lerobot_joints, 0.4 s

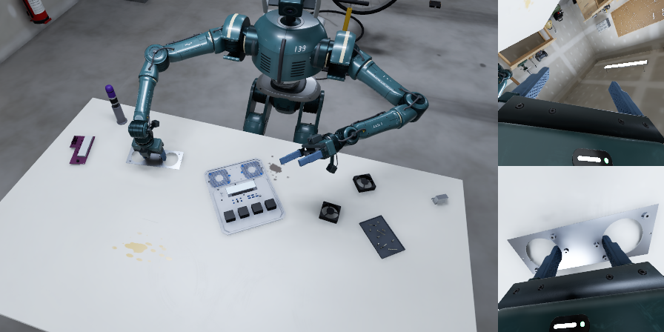R joints 85 56 -109 68 -83 78 3, 474 -444 16, -20 -3 -98, -14 99 0, 75. L joints 72 61 -75 108 28 -4 9, 584 144 326, 73 -69 1, 49 52 70, 110. Torso joints 343. Base. Camera 1256 210 1136, -59 -18 -78, -29 96 0
{"right_j1.pos": 84.8, "right_j2.pos": 55.7, "right_j3.pos": -109.2, "right_j4.pos": 68.0, "right_j5.pos": -82.8, "right_j6.pos": 78.4, "right_j7.pos": 3.0, "right_grip.pos": 68, "left_j1.pos": 72.4, "left_j2.pos": 60.8, "left_j3.pos": -74.5, "left_j4.pos": 108.5, "left_j5.pos": 27.8, "left_j6.pos": -3.6, "left_j7.pos": 9.4, "left_grip.pos": 100, "t1.pos": 343.2, "forward.pos": 0.0, "left.pos": 0.0, "turn_left.pos": 0.0}

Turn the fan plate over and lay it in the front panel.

{"right_j1.pos": 84.6, "right_j2.pos": 55.6, "right_j3.pos": -109.2, "right_j4.pos": 68.0, "right_j5.pos": -82.8, "right_j6.pos": 78.2, "right_j7.pos": 3.0, "right_grip.pos": 56, "left_j1.pos": 57.8, "left_j2.pos": 60.1, "left_j3.pos": -64.1, "left_j4.pos": 104.2, "left_j5.pos": 8.0, "left_j6.pos": 22.8, "left_j7.pos": -18.8, "left_grip.pos": 100, "t1.pos": 344.9, "forward.pos": 0.0, "left.pos": 0.0, "turn_left.pos": 0.0}
